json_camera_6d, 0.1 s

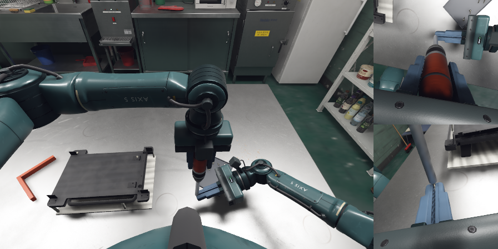R 42 223 563, -93 36 0, -26 -67 70, 2. L 31 93 431, 0 71 70, 100 -2 2, 34. Base. Head 0 44. Camera 1385, 0 -72 -69
{"right": {"position": [0.042, 0.223, 0.563], "rotation": [-0.256, -0.647, -0.719, -0.258, -0.671, 0.695], "gripper": 0.002}, "left": {"position": [0.031, 0.093, 0.431], "rotation": [-0.026, -0.700, 0.714, 1.000, -0.016, 0.021], "gripper": 0.034}, "base": [0.000, 0.000, 0.000], "head": [0.001, 0.767]}

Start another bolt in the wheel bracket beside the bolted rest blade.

{"right": {"position": [0.042, 0.222, 0.562], "rotation": [-0.253, -0.648, -0.718, -0.257, -0.671, 0.696], "gripper": 0.004}, "left": {"position": [0.030, 0.094, 0.433], "rotation": [-0.027, -0.695, 0.718, 1.000, -0.016, 0.021], "gripper": 0.024}, "base": [0.000, 0.000, 0.000], "head": [0.001, 0.766]}
